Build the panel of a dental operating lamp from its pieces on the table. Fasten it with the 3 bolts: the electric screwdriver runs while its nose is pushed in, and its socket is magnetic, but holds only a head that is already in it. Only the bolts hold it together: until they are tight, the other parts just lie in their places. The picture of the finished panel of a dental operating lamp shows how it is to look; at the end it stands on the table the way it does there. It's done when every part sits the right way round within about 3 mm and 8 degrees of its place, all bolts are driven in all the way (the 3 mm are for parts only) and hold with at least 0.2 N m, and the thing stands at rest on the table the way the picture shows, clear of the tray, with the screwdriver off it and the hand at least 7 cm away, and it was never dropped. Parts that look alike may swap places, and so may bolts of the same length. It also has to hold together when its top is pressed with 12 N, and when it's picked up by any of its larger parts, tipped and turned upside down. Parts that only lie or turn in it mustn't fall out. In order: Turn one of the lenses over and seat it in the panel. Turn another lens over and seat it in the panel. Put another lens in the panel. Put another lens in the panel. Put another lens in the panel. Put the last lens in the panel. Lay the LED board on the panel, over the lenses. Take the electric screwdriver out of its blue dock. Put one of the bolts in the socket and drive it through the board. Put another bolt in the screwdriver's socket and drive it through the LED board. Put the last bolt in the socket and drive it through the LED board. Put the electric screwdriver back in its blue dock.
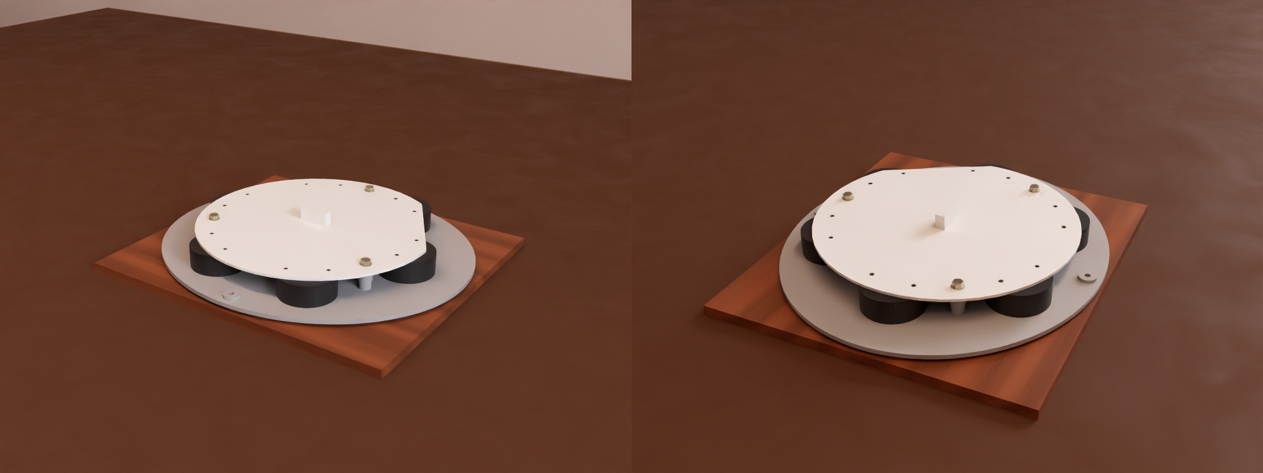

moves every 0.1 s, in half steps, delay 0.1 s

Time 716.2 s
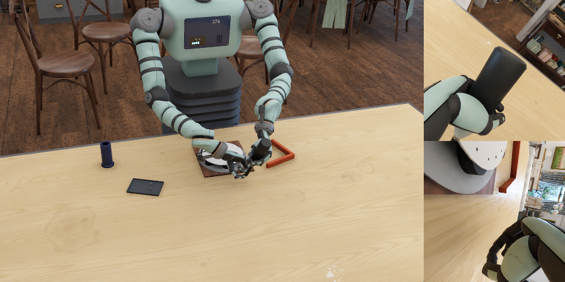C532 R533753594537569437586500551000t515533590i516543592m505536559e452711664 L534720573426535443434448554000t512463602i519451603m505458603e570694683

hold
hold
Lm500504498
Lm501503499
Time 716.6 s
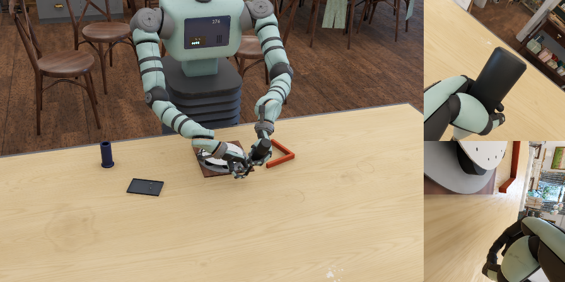C532 R533753594537569437586500551000t515533590i516543592m505536559e452711664 L534720573426535443434448554000t512463602i519451603m504459602e570694683

hold
Lm500504498
hold
hold
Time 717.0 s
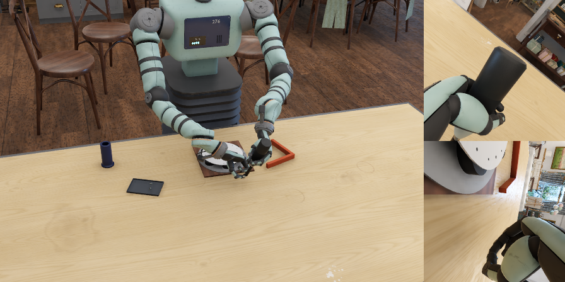C532 R533753594537569437586500551000t515533590i516543592m505536559e452711664 L534720573426535443434448554000t512463602i519451603m505458603e570694683

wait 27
Lt499492497
hold
hold
hold
hold
hold
hold
hold
hold
hold
hold
hold
hold
hold
hold
hold
hold
hold
hold
hold
hold
Li500502500
hold
hold
hold
hold
hold
hold
hold
hold
hold
hold
Li500503499m500504499
hold
hold
hold
Lm500505497
hold
hold
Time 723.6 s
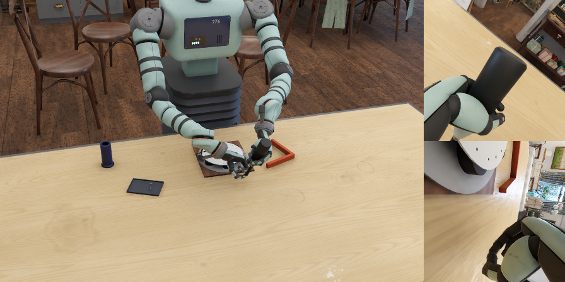C532 R533753594537569437586500551000t515533590i516543592m505536559e452711664 L534720573426535443434448554000t512463602i520451603m505458604e570694683

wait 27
Lt500492498
hold
Lt500492497
Lt500491496
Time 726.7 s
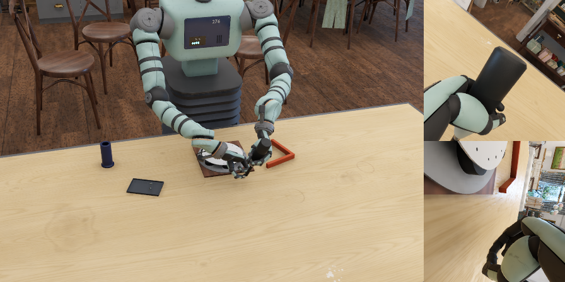C532 R533753594537569437586500551000t515533590i516543592m505536559e452711664 L534720573426535443434448554000t512464603i520451603m505458603e570694683

hold
hold
Lt499492497
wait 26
R500494500
R501488494
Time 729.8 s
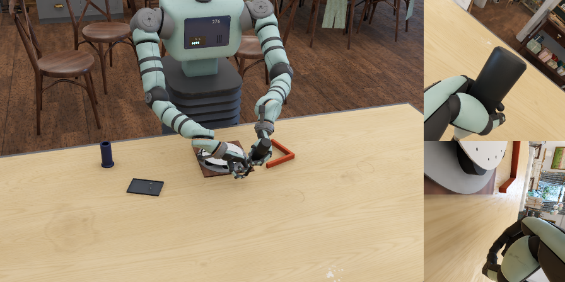C532 R533753594537569437586500551000t515533590i516543592m505536559e452711664 L534720573426535443434448554000t513463602i520451603m505458603e570694683

R504484491
R505482490
R506484491
R502486496
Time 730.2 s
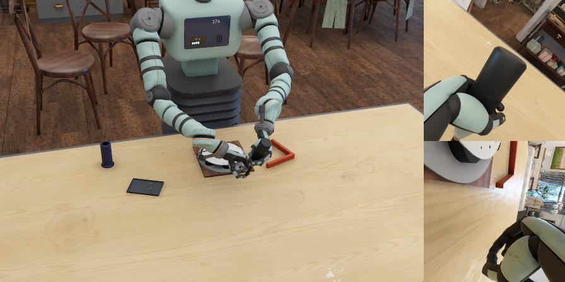C532 R534751591537569438586500552000t515533590i516543592m505536559e454709662 L534720573426535443434448554000t513463602i520451603m505458603e570694683

R500486500
hold
R499492503
hold
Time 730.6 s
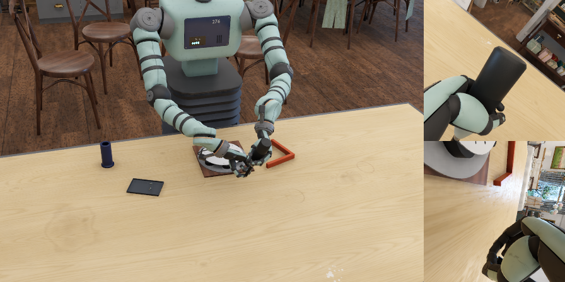C532 R535749590537569438586500551000t515533590i516543592m505536559e454708661 L534720573426535443434448554000t513463602i520451603m505458603e570694683

R499494503
hold
hold
hold
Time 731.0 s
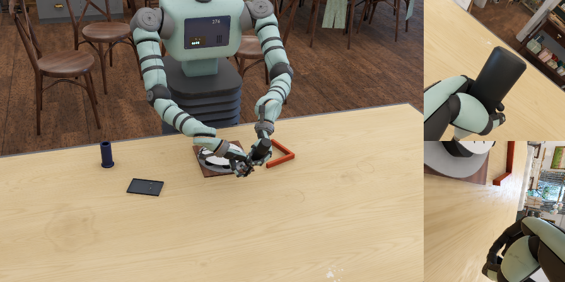C532 R535749590537569437586500552000t515533590i516543592m505536559e454708661 L534720573426535443434448554000t513463602i520451603m505458603e570694683

R498494501
hold
R499496503
R502496503
R503496505
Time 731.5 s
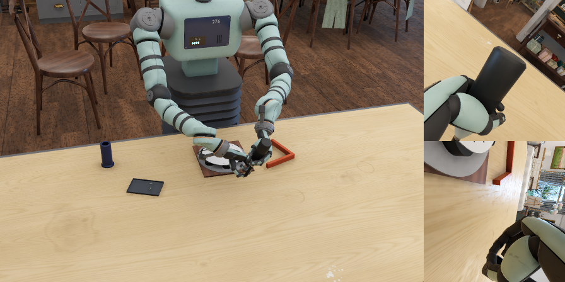C532 R535749590537569438586500552000t515533590i516543592m505536559e454708661 L534720573426535443434448554000t513463602i520451603m505458603e570694683

R501494506
R499494506
R496494505
R495494503
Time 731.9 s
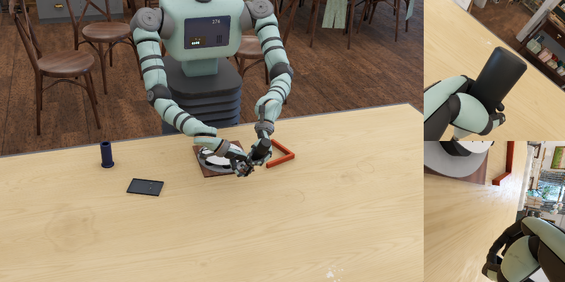C532 R535749590537569437586500552000t515533591i516543592m505536559e455708661 L534720573426535443434448554000t513463602i520451603m505458603e570694683

hold
R500494500
R500496500
R501496502
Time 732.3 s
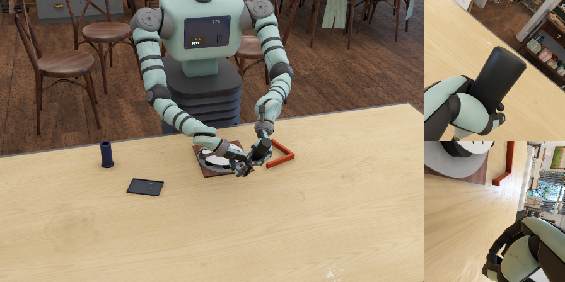C532 R535748590537569437586500552000t515533591i516543592m505536559e454708661 L534720573426535443434448554000t513463602i520451603m505458603e570694683

hold
R500494504
hold
hold
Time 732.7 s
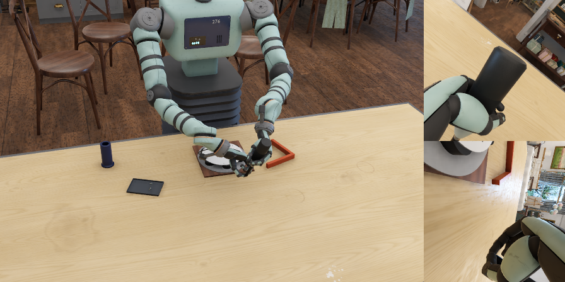C532 R535748590537569437586500552000t515533591i516543592m505536559e455708661 L534720573426535443434448554000t513463602i520451603m505458603e570694683

hold
R498496504
R496500505
R497504507 L499492503
R496508509 L500488500
R494512513 L502482499i500502500
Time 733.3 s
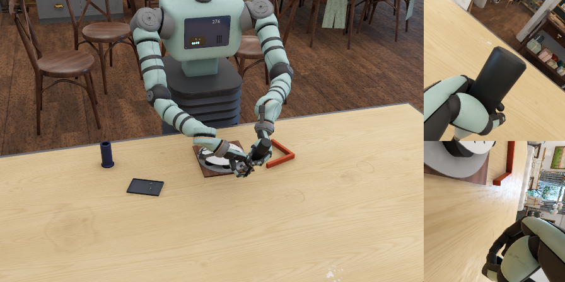C532 R535749590537569438586500551000t515533591i516543592m505536559e454708661 L534720573426535443434448554000t513463602i520451603m505458603e570694683

R491516520 L502470496
R492512521 L502462492
L501460490t500492497
L502462492
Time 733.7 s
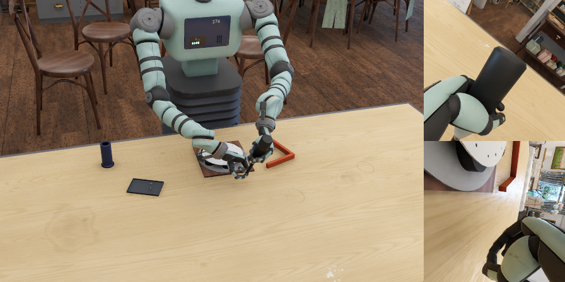C532 R534753593537569437586500551000t515533590i516543592m505536559e452711664 L535715571426535443434448554000t513463602i520451603m505458603e570691681

L502470496e502478487
L500482500
L499488503
R498496504
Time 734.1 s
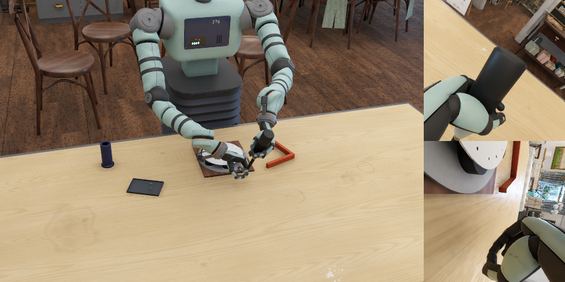C532 R533753593537569438586500551000t515533590i516543592m505536559e452712664 L535710569426535443434448554000t513463602i520451603m505458603e570687679

hold
L500496504
hold
hold
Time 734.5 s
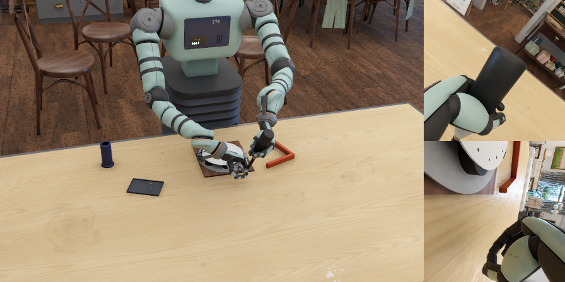C532 R533753594537569437586500551000t515533590i516543592m505536559e452712664 L535710569426535443434448554000t513463602i520451603m505458603e571687679

Li499503499
hold
hold
hold
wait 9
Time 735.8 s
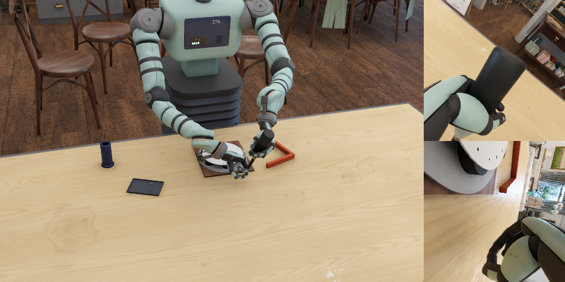C532 R533753594537569437586500551000t515533590i516543592m505536559e452712664 L535710569426535443434448554000t513463602i519451603m505458603e571687679

hold
hold
hold
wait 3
Lm499504498
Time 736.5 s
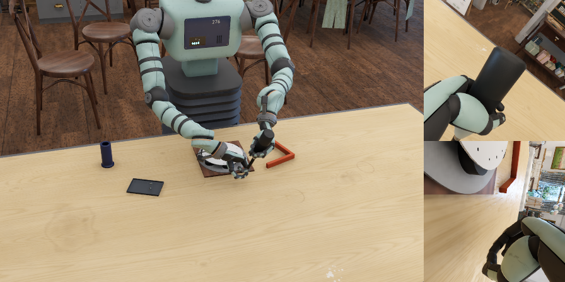C532 R533753594537569437586500551000t515533590i516543592m505536559e452712664 L535710569426535443434448554000t513463602i519451603m505458603e571687679

hold
hold
Lm500503499
hold
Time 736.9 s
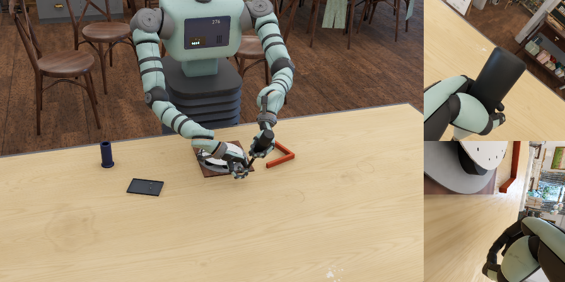C532 R533753594537569437586500551000t515533590i516543592m505536559e452712664 L535710569426535443434448554000t513463602i519451603m504459603e571687679

hold
hold
hold
hold
Lt499492497
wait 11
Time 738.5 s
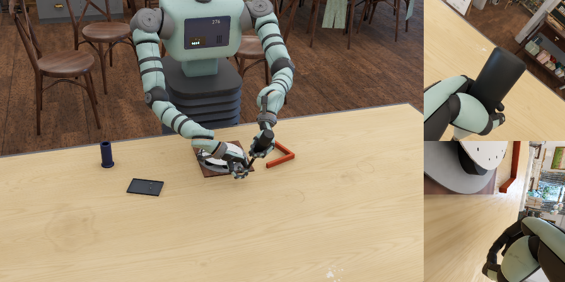C532 R533753594537569437586500551000t515533590i516543592m505536559e452712664 L535710569426535443434448554000t512463602i519451603m504458603e571687679

hold
Lm500504498
hold
hold
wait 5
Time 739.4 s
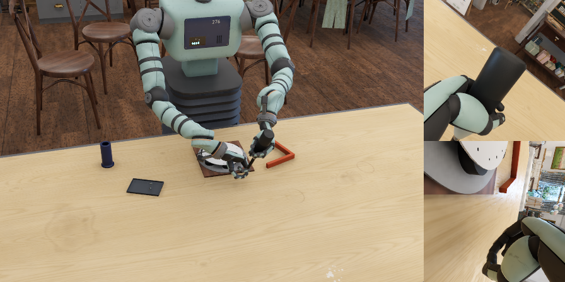C532 R533753594537569437586500551000t515533590i516543592m505536559e452712664 L535710569426535443434448554000t512463602i519451603m505458603e571687679

hold
hold
hold
hold
hold
Lt500492497
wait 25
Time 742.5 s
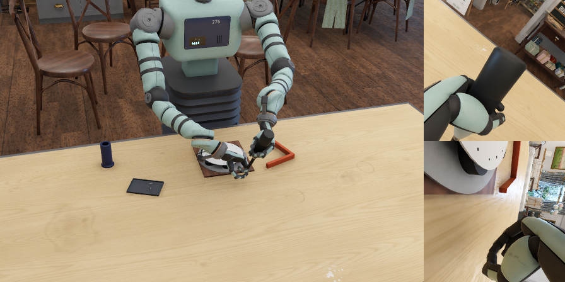C532 R533753594537569437586500551000t515533590i516543592m505536559e452712664 L535710569426535443434448554000t512463602i519451603m505458603e571687679

hold
hold
hold
hold
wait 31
